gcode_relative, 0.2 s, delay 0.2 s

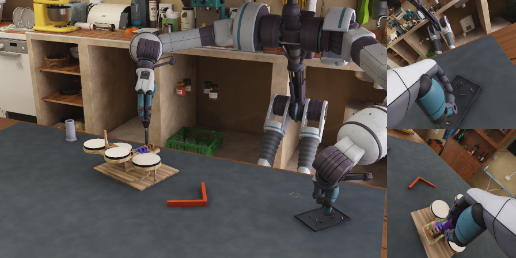R 628 -404 968, 4 -3 -100, 94 34 3, 24, tips 22 36 153, 33 79 154, 9 82 154. L 731 305 789, -4 2 -100, 91 41 -3, 0, tips 24 -45 133, 27 -72 136, 9 -54 93. Base. Camera 2017 472 1547, -84 -41 -37, -44 90 0

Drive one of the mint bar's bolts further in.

T1 G91 G1 X-0.7 Y-1.2 Z0.0 A0.0 B0.0 C0.0 S8.9
T1 M100 (thumb) 0.0 1.0 0.0
